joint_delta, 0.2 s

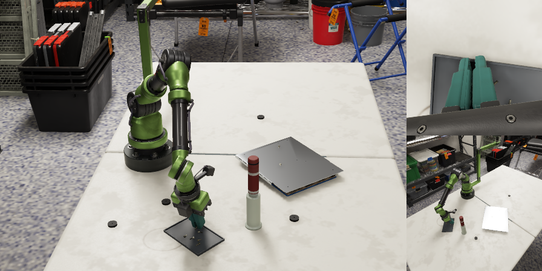R joints 50 44 -24 94 12 74 5, 210 -367 19, 13 28 -95, 91 -42 0, 6. Camera 422 -1718 1019, -12 87 -47, 99 11 -4

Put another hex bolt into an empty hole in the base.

R500499500500499501500499
